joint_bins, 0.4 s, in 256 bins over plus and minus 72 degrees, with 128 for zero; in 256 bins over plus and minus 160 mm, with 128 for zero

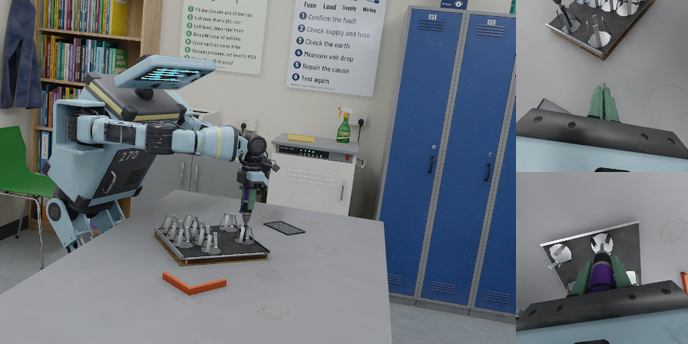R joints 121 4 -92 53 -88 90 -5, 626 -34 161, 1 0 -100, 81 -58 0, 33. L joints 81 67 -67 108 -70 48 -82, 486 232 84, 17 -72 -68, -93 10 -34, 2. Torso joints 385. Base. Camera 1483 -1687 649, -44 88 -20, 88 47 11

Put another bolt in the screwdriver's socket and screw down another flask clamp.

128 128 128 128 128 128 128 0 94 143 143 143 184 106 93 0 128 128 128 128
